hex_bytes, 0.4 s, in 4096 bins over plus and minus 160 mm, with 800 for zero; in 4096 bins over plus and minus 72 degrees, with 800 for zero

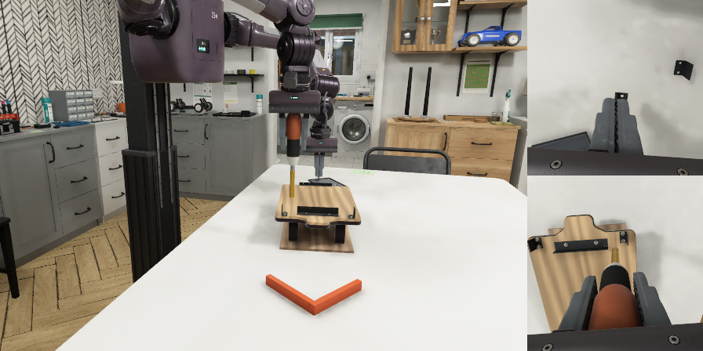R 68 145 854, 0 100 0, -100 0 9, 34. L 188 306 1241, 1 100 -1, -100 1 4, 1. Base. Camera 395, 0 25 97, 100 -1 0

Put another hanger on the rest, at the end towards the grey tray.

805801802800800800FEEAEA6F05678037FB82DFFF800800800
